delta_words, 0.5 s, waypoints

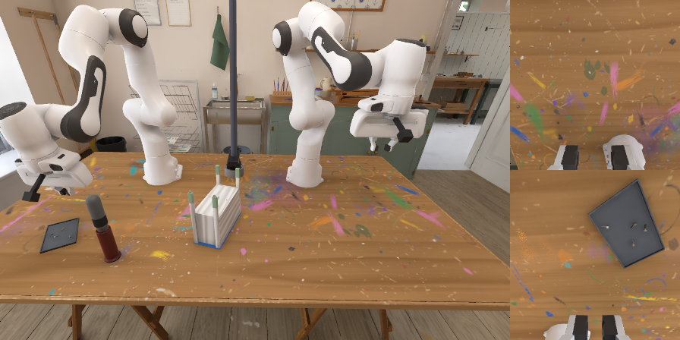R -604 420 653, 2 98 19, -100 1 7, 12. L 387 261 675, 0 100 -1, -100 0 1, 27. Camera 591, 1 45 89, 100 -1 0

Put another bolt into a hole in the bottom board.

R left 74 down 122 away 15 ccw 5 L right 0
